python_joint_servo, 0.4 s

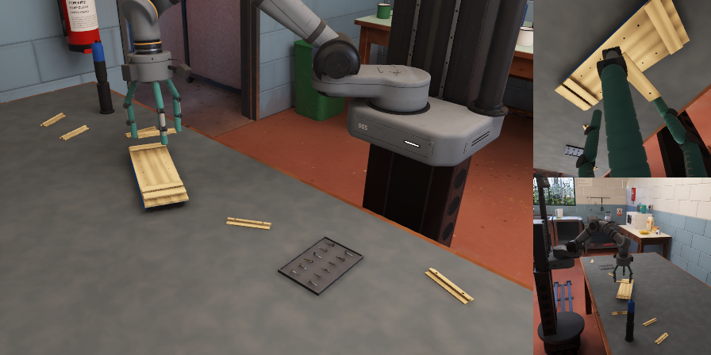R joints 48 -1 42 78 -12 75 -50, 484 -392 105, 6 15 -99, -38 -91 -16, 110. Torso joints 675. Base. Camera 1084 572 612, -62 -61 -49, -71 71 1
arm.servo_j([0.831, -0.014, 0.733, 1.359, -0.205, 1.316, -0.875])
arm.gripper.move(0.110)
torso.move(0.675)
base.move(0.000, 0.000, 0.000)

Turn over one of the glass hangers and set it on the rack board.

arm.servo_j([0.869, -0.001, 0.837, 1.126, -0.267, 1.468, -0.926])
arm.gripper.move(0.107)
